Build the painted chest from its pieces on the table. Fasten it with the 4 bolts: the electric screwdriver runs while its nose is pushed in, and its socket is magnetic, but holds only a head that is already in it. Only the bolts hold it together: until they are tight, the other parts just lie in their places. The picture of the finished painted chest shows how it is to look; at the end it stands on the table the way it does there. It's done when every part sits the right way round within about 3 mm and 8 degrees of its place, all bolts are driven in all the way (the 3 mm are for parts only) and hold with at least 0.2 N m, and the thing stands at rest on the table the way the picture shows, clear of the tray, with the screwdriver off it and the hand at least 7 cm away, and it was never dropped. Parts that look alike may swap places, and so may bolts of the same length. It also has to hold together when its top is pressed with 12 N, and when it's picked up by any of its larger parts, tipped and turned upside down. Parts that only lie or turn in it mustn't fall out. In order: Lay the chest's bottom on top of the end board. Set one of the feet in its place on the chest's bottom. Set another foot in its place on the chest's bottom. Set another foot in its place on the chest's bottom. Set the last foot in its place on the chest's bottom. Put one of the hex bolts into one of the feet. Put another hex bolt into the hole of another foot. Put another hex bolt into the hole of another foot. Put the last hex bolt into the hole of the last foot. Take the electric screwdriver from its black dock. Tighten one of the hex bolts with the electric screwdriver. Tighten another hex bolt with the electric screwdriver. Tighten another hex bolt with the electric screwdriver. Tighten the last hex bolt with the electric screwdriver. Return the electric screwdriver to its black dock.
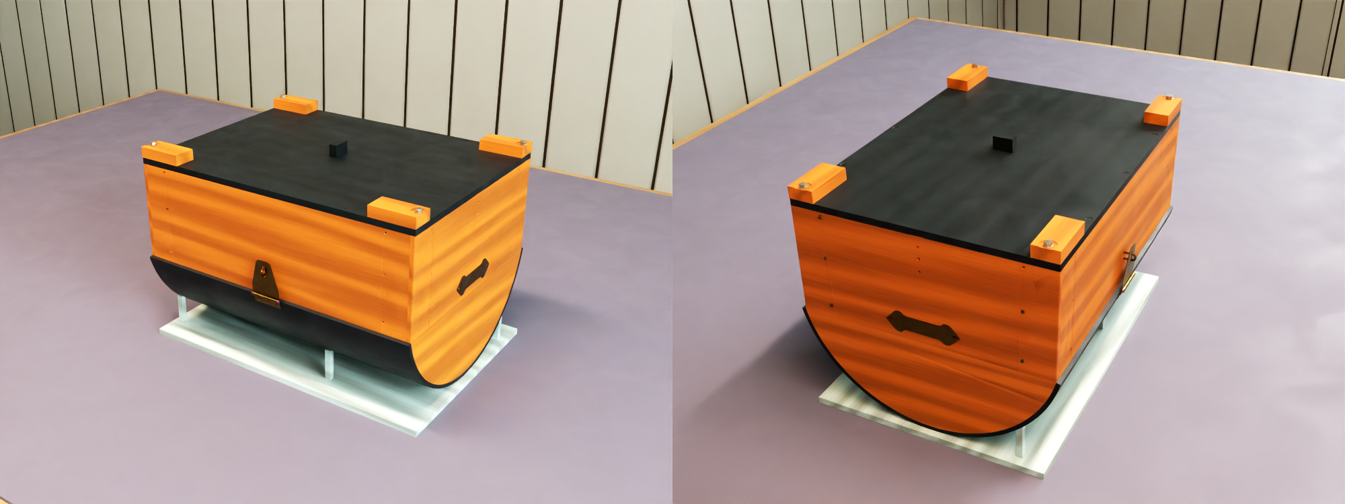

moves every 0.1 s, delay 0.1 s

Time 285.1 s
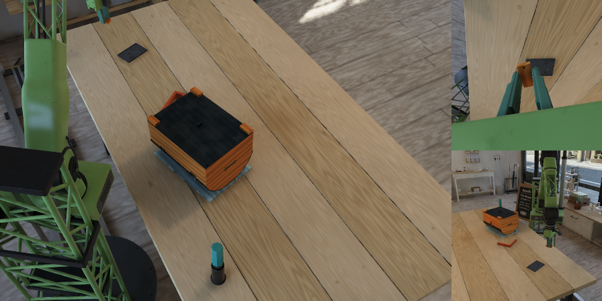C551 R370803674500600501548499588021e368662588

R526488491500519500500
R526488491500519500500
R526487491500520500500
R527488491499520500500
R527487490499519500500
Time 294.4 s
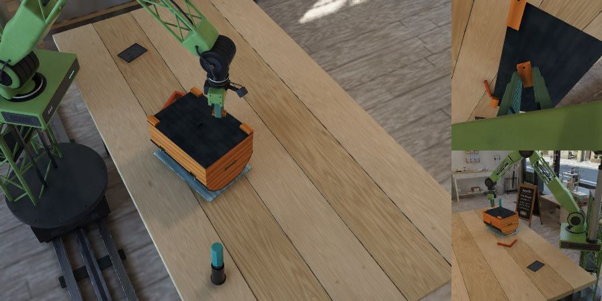C551 R494783518500600499483499401021e407648548

R498499490500502500500
R496499483500505500500
R494498476500509500500
R491499469500514500500
R488500465500517500500
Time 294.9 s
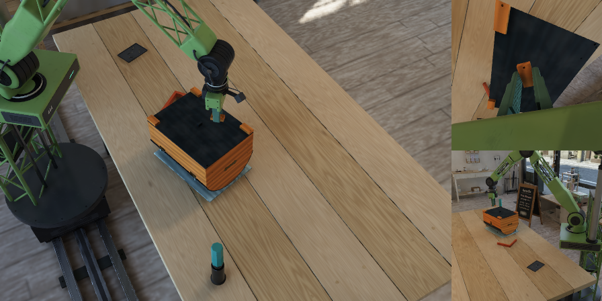C551 R492782511500600499476499403021e406648544

R487502462500517500500
R487503461500518500500
R488504460500518500500
R489506462500517500500
R490510466500516500500
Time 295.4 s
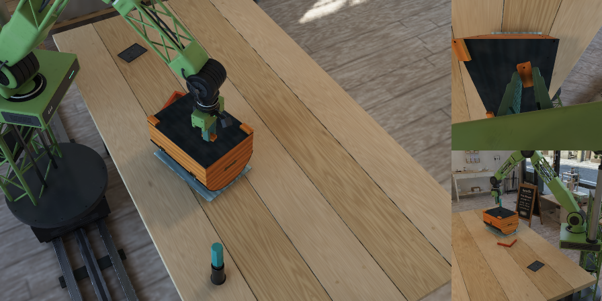C551 R486783491500600499446500416021e403650533

R491515473499514500500
R494519482499510500500
R496520490500506500500
R499515495
R500510499
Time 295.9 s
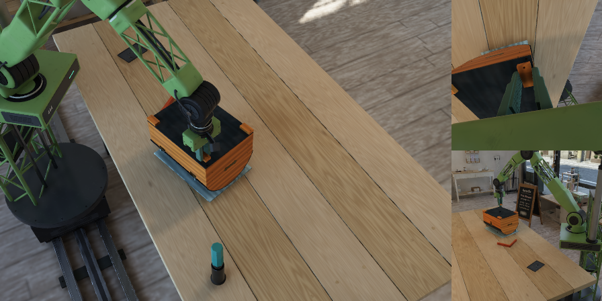C551 R482792479500600499429500429021e405654524

hold
hold
hold
R500500500
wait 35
R500501500
R500503500
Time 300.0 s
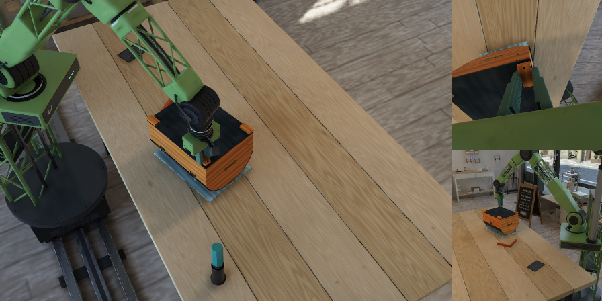C551 R482794479500600499429500430021e406656524

R500504500
R500504500
R500504500
R500504500
R500503500
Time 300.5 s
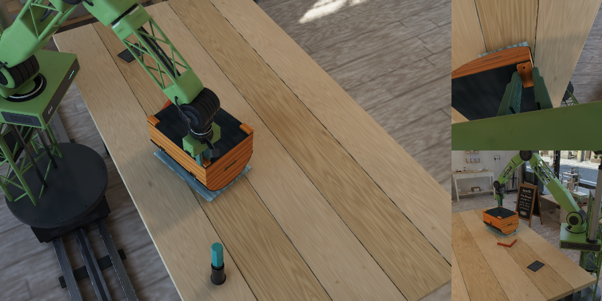C551 R482796478500600499429500430021e406656523

hold
hold
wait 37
R500500500
R500499501500500500515
R500499501500500500514
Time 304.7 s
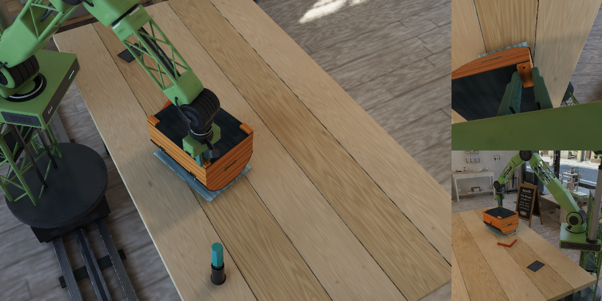C551 R482797478500600499429500430021e407657523

hold
hold
hold
hold
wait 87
R500497500
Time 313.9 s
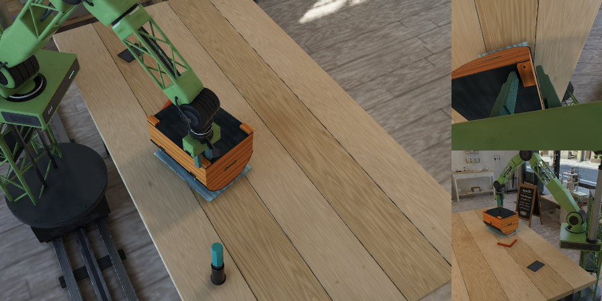C551 R482796479500600499429500430035e406656523

R501493500
R499487502500499501500
R495481507501497502479
R489480517501495504500
R484485527502492506500
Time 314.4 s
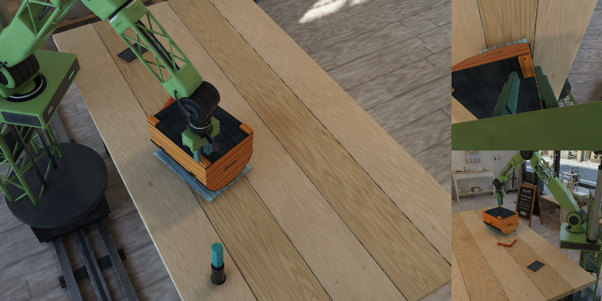C551 R480790481498600500431499427023e404654525

R483492532502490507500
R483496530502490507500
R485497526501492506500
R487498521501494505500
R491499515501496504500
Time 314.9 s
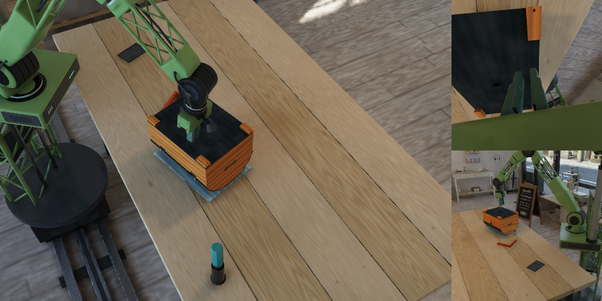C551 R472786495487599501444493418014e402648534

R494500510
R497500505
hold
hold
hold
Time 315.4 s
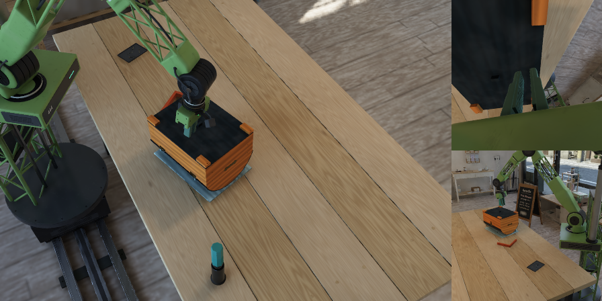C551 R470786499484599501446493416014e401647536

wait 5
B498503501
B493510502
B486518504
B479525507
B474531508
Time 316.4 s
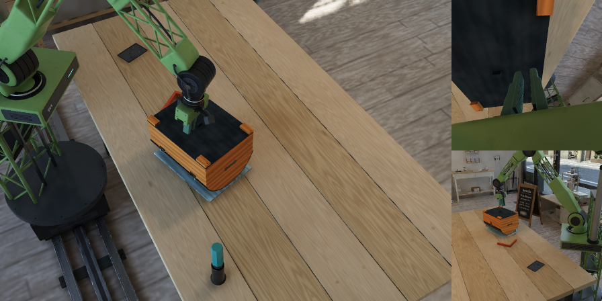C551 R468786504484599501447493416014e399647541

B470538510
B466544511
B463548512
B461552513
R500500500 B459555513
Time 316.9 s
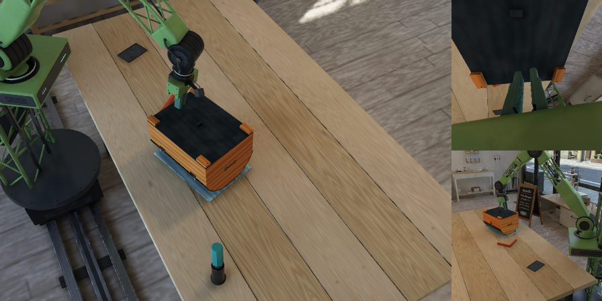C551 R458786535484599501450493414014e388647569

B458557514
B459557514
B460556514
B462555513
B465553512
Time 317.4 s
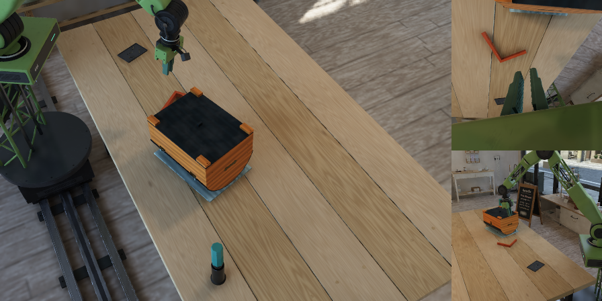C551 R444786577484599500454492411014e373647607

B469549512
B472544511
B476537509
B481531507
B486523505
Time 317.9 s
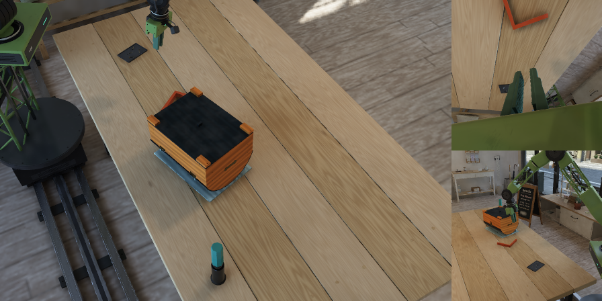C551 R432786611485599499458492410014e360647638

B491515504
B496507502
hold
hold
hold
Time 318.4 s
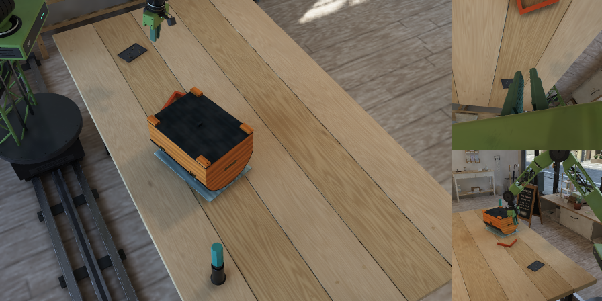C551 R429786620484599499459492409014e356647647

hold
hold
hold
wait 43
R499500501
R497502505
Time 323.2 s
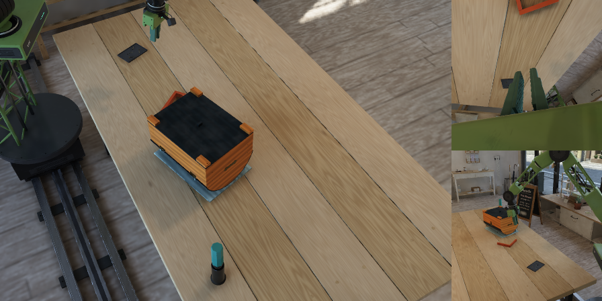C551 R429786620484599499459493409014e356647647

R493504510500499501500
R487508518500497503500
R482512524500494505500
R477514530501490507500
R473515532501487509500
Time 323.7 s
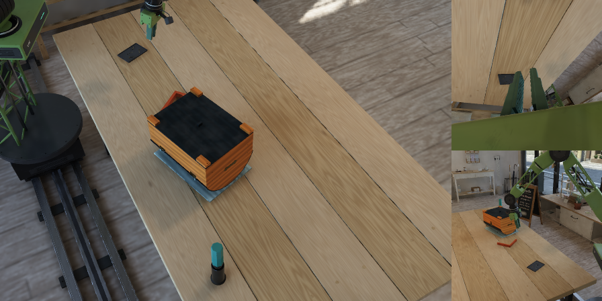C551 R423790629480598498465491407014e356646650

R471517533501486511500
R472519533501486512500
R474521532501486511500
R474521532501486511500
R476520530501486511500
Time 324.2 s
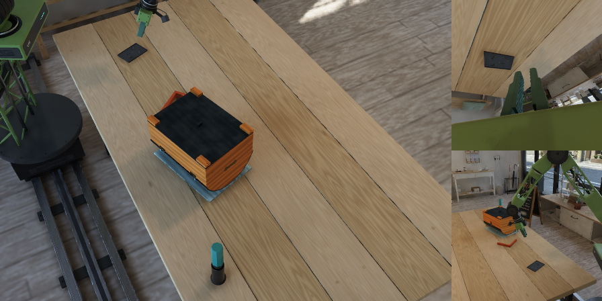C551 R408800646463592492493488401014e362649661

R477520529501485511500
R475523528501485511500
R475526527500486511500
R477528526500486512500
R481529524501486511500
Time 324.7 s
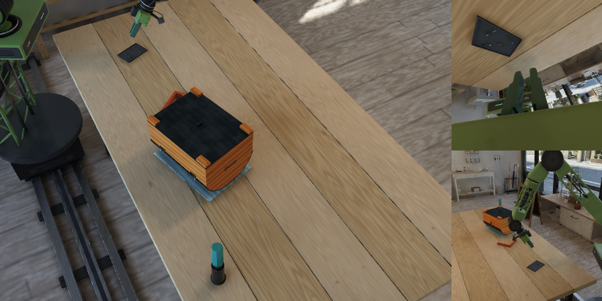C551 R395812661448583480522490403014e372656674

R484532522501486511500
R486532519501487510500
R490533515501489509500
R492531508501491507500
R495529504500494505500
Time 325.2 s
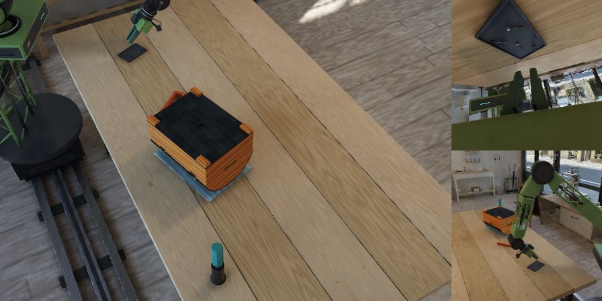C551 R387829671440573468545498411014e386672687

R497524502500497503500
R499516502
R499509501
R500504501
hold
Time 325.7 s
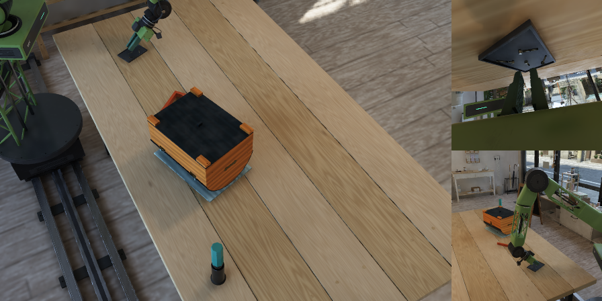C551 R386839672438571466549500413014e394682691

hold
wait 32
R500501499500499500500
R501502498
R502503498500499500500
R502503497
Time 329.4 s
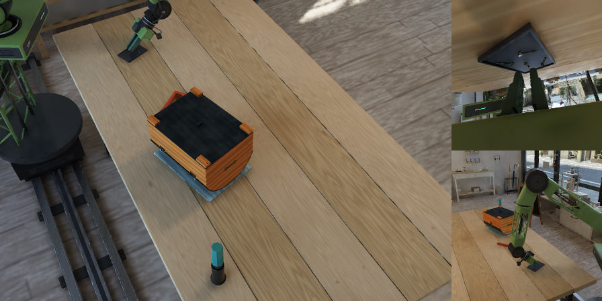C551 R386839671439571465549500413014e394683691

R501504498500499500500
R500505499
R500505500
R499505500
R499505500
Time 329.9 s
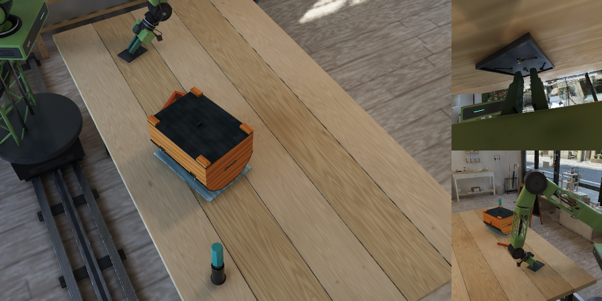C551 R387842671439571465550500414014e396685691

R500506499
R500500500
hold
hold
hold
hold
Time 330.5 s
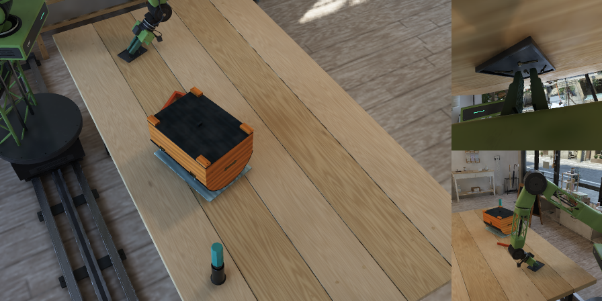C551 R387843671439571465550500414014e396686691

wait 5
R500500500500500500486
hold
R500501500
hold
hold
hold
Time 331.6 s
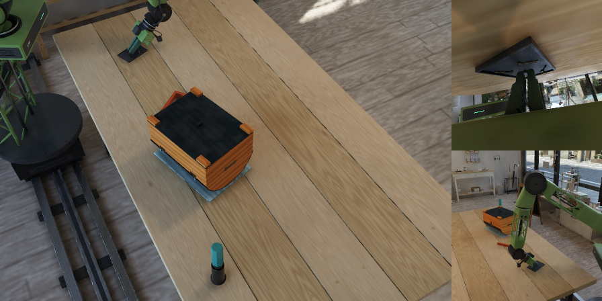C551 R387843671439571464550500414006e396686691

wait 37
R500500499
R500496499
R501489499500500499500
R502478498499501498500
R504469494499503497500
R509463488498506494500
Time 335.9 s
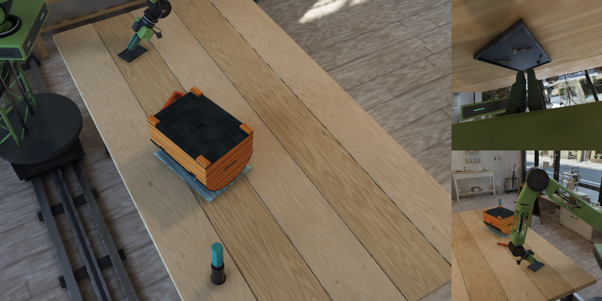C551 R387836670440572465549498413006e393681690

R514463482496509491500
R516467480495511489500
R517472479495512488500
R519476476495512487500
R521479474495512487500
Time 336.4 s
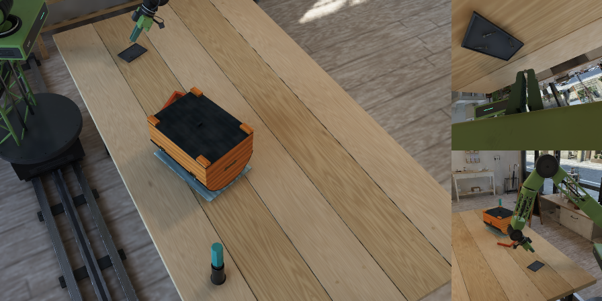C551 R395819660448580470531484406006e380664680

R521481473495512487500
R522482472495513487500
R522483472495513487500
R522485471494512487500
R521485472494512487500
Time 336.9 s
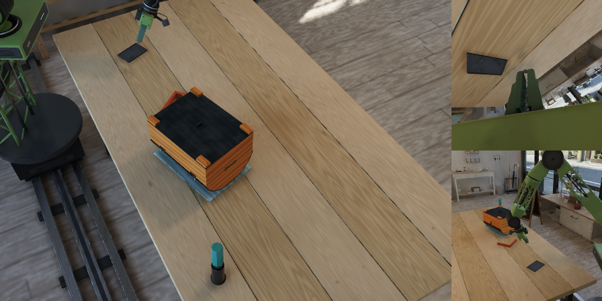C551 R407809645462588473503472404006e370655669

R522485471495512487500
R523485470495512487500
R524487470495512487500
R524488470494512487500
R523488469494512487500
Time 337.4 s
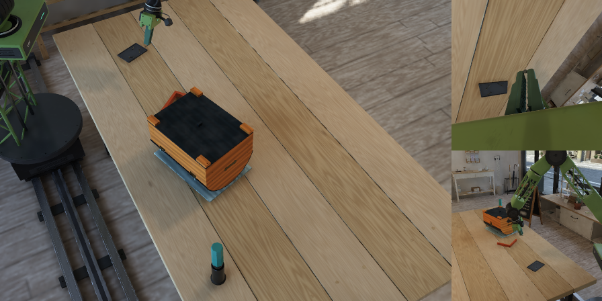C551 R419801630477593471474466410006e364651661

R522487469495512487500
R522488469495512487500
R523487469494512487500
R523487468494512487500
R524487468495512486500
